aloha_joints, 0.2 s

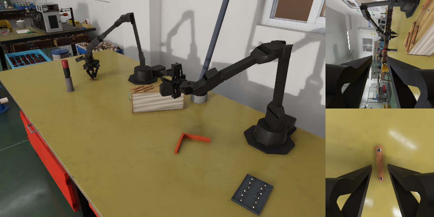R joints -39 11 118 1 52 17, 334 -690 23, 1 0 -100, 84 54 1, 28. L joints 37 7 112 110 57 -34, 349 52 266, 2 -100 -2, -2 2 -100, 26. Camera 1002 781 664, -58 -64 -50, -74 67 1
[0.645, 0.124, 1.963, 1.917, 0.996, -0.592, 0.39, -0.683, 0.183, 2.051, 0.017, 0.899, 0.303, 0.43]

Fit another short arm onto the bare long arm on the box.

[0.645, 0.124, 1.963, 1.917, 0.996, -0.592, 0.39, -0.680, 0.198, 2.064, 0.017, 0.873, 0.306, 0.42]
